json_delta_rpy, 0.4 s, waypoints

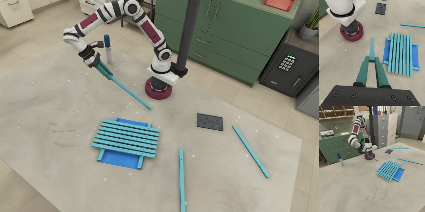R 267 -138 226, -29 51 -81, 86 50 0, 18. Camera 809 435 902, -59 -30 -75, -54 84 9

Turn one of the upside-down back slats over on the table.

{"arm": {"position": {"x": 40.6, "y": -70.8, "z": -132.9}, "rotation": {"roll": -6.5, "pitch": -4.2, "yaw": 0.0}, "grip": 0.21}}
